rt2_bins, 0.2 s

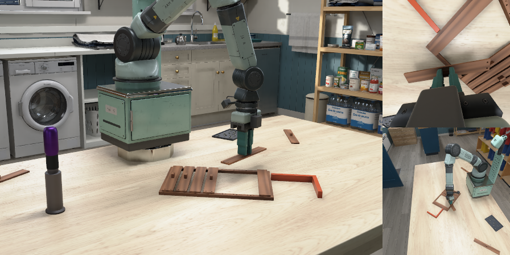R 351 137 836, 0 -1 -100, 23 -97 1, 17. Camera 1345 -840 1243, -77 59 -24, 61 79 1

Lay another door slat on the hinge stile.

0 140 96 125 129 128 172 224
